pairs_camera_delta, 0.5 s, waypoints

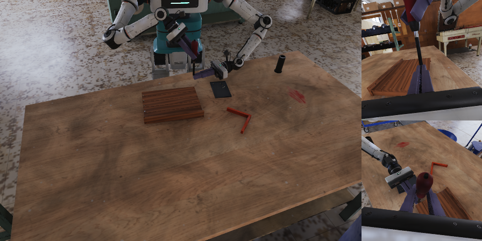R 74 -338 1326, 64 71 28, -42 64 -64, 29. L 82 -245 1426, -94 31 -16, -33 -66 67, 3. Base. Camera 1693, 0 -71 -70

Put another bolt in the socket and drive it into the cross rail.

R: position x=+0 y=+0 z=+0 rotation rx=+0.1 ry=+0.0 rz=+0.0 grip=-28 | L: position x=+0 y=-1 z=-1 grip=+13 | base forward=+0 left=+0 turn_left=+0.0
